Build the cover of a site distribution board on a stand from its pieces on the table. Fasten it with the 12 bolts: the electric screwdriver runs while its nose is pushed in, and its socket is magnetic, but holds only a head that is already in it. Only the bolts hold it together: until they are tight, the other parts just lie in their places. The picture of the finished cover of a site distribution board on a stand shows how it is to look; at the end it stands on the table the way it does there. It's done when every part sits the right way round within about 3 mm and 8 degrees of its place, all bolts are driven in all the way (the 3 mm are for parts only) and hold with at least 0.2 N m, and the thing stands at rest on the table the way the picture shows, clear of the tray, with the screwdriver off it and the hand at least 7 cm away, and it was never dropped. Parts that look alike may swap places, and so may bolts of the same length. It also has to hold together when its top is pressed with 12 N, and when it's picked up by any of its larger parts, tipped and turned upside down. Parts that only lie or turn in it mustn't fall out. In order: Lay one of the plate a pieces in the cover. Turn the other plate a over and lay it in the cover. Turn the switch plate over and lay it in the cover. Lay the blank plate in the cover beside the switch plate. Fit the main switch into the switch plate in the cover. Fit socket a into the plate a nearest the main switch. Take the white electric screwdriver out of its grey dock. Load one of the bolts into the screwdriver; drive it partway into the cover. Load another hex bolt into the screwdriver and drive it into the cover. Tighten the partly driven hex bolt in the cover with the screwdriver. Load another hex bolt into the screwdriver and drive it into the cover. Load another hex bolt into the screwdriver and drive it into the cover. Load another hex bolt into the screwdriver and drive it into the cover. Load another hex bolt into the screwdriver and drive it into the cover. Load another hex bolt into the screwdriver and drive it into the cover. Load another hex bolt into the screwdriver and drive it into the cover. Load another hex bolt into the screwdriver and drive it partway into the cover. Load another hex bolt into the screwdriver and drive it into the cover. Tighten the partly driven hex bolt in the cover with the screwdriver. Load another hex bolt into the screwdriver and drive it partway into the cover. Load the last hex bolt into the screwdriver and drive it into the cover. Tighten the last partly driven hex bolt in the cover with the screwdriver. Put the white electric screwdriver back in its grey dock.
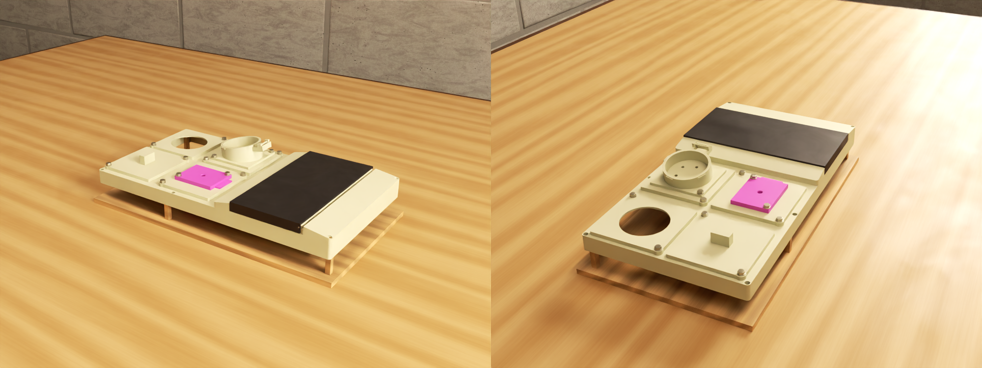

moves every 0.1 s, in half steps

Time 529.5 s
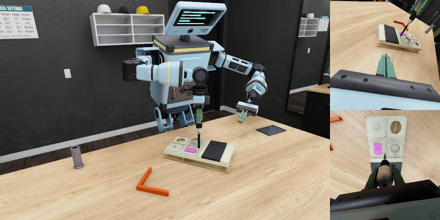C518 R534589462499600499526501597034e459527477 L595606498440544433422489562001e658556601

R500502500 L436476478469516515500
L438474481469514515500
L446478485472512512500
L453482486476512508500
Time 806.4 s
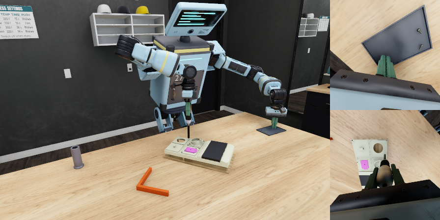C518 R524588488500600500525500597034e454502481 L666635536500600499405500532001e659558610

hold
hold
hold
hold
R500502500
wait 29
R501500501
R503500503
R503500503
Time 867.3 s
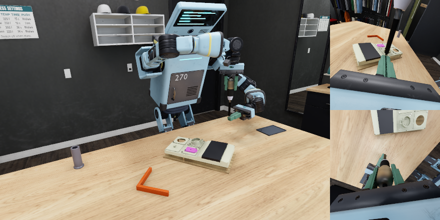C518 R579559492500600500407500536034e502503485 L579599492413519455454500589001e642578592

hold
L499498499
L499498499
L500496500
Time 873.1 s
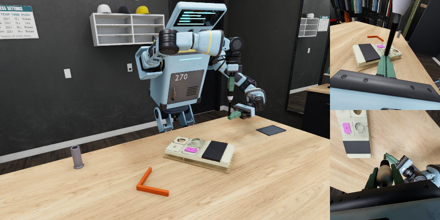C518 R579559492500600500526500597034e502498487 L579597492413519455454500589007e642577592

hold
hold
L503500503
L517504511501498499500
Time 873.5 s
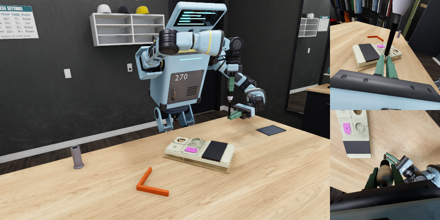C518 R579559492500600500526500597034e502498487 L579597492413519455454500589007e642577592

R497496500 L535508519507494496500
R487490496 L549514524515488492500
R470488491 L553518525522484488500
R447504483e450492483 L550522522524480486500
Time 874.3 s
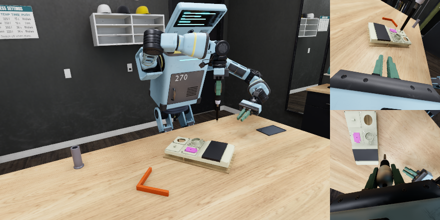C518 R559563485500600500526500597034e483498481 L598605501430547446434485573012e656563604

R413532476e418512489 L546520521526480486500e523448511
R413532476 L545518522526480486500
R413530473 L543520524526480486500
R410530471 L541526527528480485500
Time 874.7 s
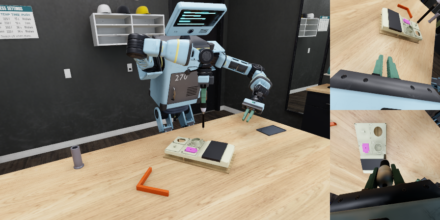C518 R540571480500600500526500597034e464502479 L607609506444564447422480559012e660553606

R413526468 L539522523525480485500
R413526468e418516511 L542520523526480486500
R418528470 L545520522528480485500
R434534480 L546520524528480485500e504480496
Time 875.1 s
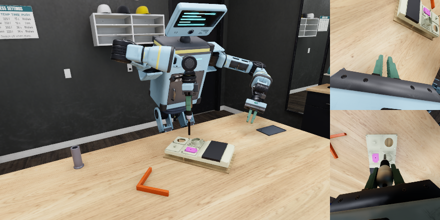C518 R522577473500600500526500597034e447506481 L616614511459579454412479542012e662549607

R454536487 L545516522525478485500
R479540494 L543522527526478486500
R496536496 L541524530526480486500
R501518499 L541518527528480485500
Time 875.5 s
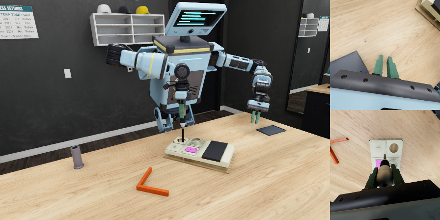C518 R516585471500600500526500597034e442510482 L625618517474590465405482524012e662546606

R503506500 L541518527528480485500
L539518528526480486500
L541518530526480486500
R500498500 L542516528525480485500
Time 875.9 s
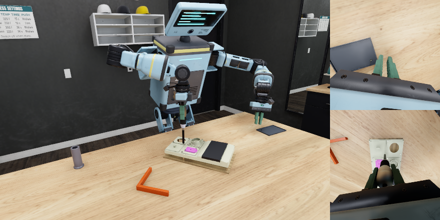C518 R516586471500600500526500597034e442511482 L634622523488598481401489506012e662545604

L539518528525480485500
R500500500 L535524527525482488500
L531530523521484489500e495502476
L517534514512492492500
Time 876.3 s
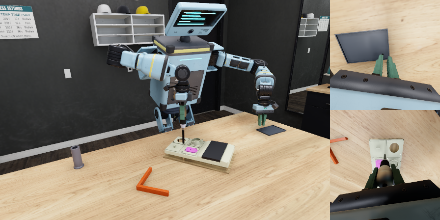C518 R516586471500600500526500597034e442511482 L642627528498600498400498491012e661545600

L506532503
R499500501 L501520499
R497502500 L501508499500500500500
R497502500 L500502500
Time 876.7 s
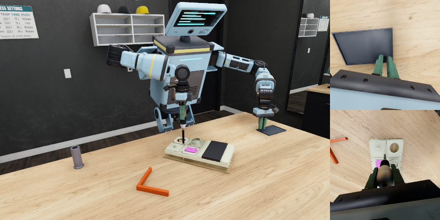C518 R516586471500600500526500597034e442511482 L643632529500600500400500490012e660547598

hold
R499502501
hold
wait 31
L500502500
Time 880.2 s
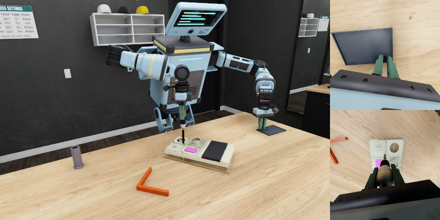C518 R516586471500600500526500597034e442511482 L643632529500600500400500490012e660547598

R500502500 L500504500
L501508499
L500508497
R500502503 L499508499
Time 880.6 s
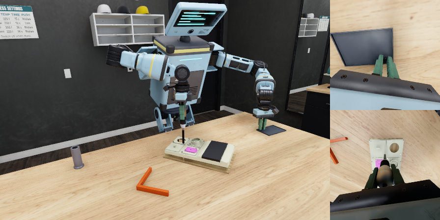C518 R516586471500600500526500597034e442511482 L643633529500600500400500490012e660548598

L500506500
R499502504 L501506501
hold
L500504500500500500488
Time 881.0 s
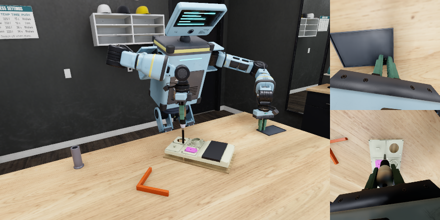C518 R515587472500600500526500597034e442511482 L643634529500600500400500490012e660548597

R501500499
R503498497
R503498497 L506498500
R501498496 L514496500
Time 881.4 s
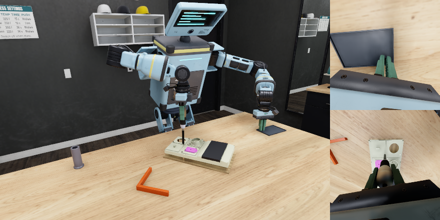C518 R516587471500600500526500597034e442511482 L643635529500600500400500490006e660548597

L521496498
L525498496
L525502496
L523504499500500500514
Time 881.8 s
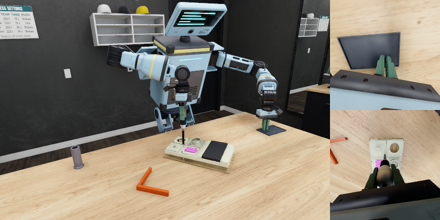C518 R516587471500600500526500597034e442511482 L648634528500600500400500490006e660548598

L514504500500500500506
hold
L500494503500504500500
L499484504500510500500
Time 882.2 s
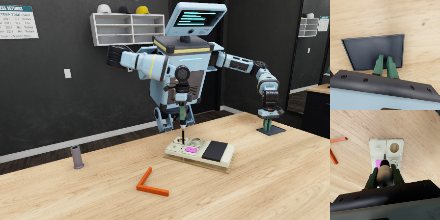C518 R516587471500600500526500597034e442511482 L650634528500600500400500491012e660548598

L500484508500518500500
L502492513500528500500
L502500513500532500500
L503502511500530500500
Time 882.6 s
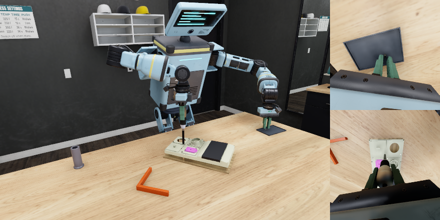C518 R516587471500600500526500597034e442511482 L650632530500600500400500510012e661546600

L502502510500520500500
hold
hold
hold
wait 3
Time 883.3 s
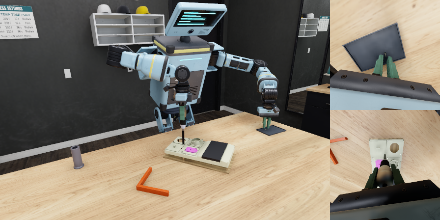C518 R516587471500600500526500597034e442511482 L651632531500600500402500518012e661546601

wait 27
L500500500500496500500
L500500500500486500500
R500500500 L499500499500478500500
R500502500 L497500500500474500500
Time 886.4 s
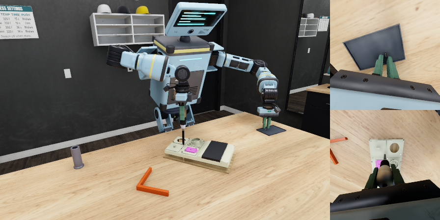C518 R516587471500600500526500597034e442511482 L651632531500600500400500509012e661547601

L499502501500472500500
R500502503 L499502501500470500500
L499502501500472500500e500496497
R500500500 L499502501500474500500
